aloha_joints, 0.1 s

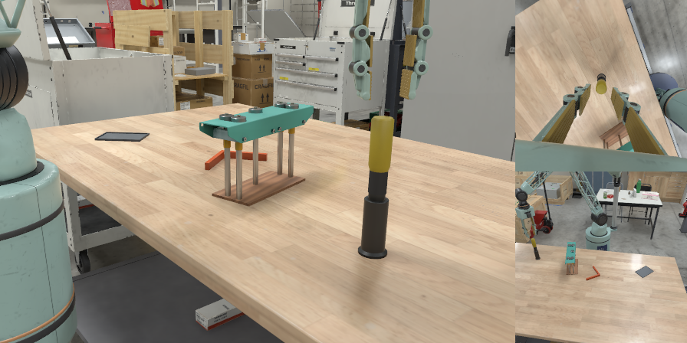R joints 81 23 102 0 54 74, 147 -698 281, 0 -1 -100, -43 90 -1, 54. Torso joints 6. Base. Camera -618 -777 371, 90 33 -30, 35 -94 0
[1.406, 0.403, 1.784, -0.001, 0.948, 1.287, 0.31, 0.006, 0.000, 0.000, 0.000]

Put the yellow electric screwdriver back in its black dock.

[1.406, 0.393, 1.754, -0.001, 0.995, 1.287, 0.31, 0.006, 0.000, 0.000, 0.000]
